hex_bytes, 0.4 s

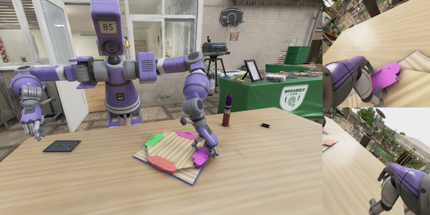R -514 325 529, 13 97 -21, 49 -25 -83, 37, tips 15 11 114, 15 83 114, 6 44 74, -10 40 66. L 175 437 542, -16 98 14, -82 -21 54, 29, tips 16 -17 110, 16 -77 110, 6 -45 62, -10 -44 55. Base. Camera 464, -1 36 93, 100 3 0

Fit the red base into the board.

8008008008008008009C98008008008008008008008008008008008007F67EB859800800800DA7800800800800800800800800800800800800800800800
